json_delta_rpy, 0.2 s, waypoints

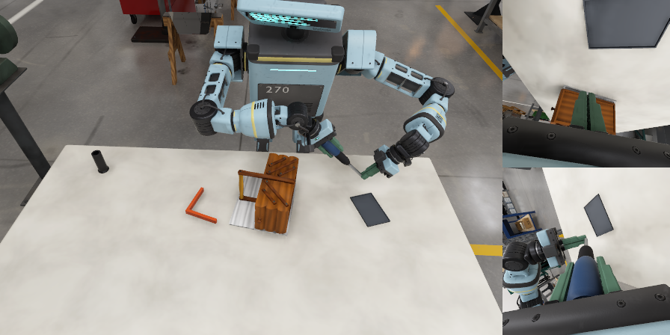R 409 152 1026, 0 71 -71, 0 -71 -71, 34. L 411 284 909, 0 -61 -80, 100 0 0, 2. Base. Camera 1283 -98 1823, -70 -4 -71, -5 100 0

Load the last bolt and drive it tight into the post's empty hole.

{"right": {"rotation": {"roll": 0.1, "pitch": 0.1, "yaw": 0.1}, "grip": 0.01}, "left": {"position": {"x": 0.1, "y": -1.1, "z": 0.3}, "rotation": {"roll": -0.2, "pitch": -0.2, "yaw": -0.1}, "grip": 0.00}, "base": {"forward": 0.0, "left": -0.1, "turn_left": 0.0}}
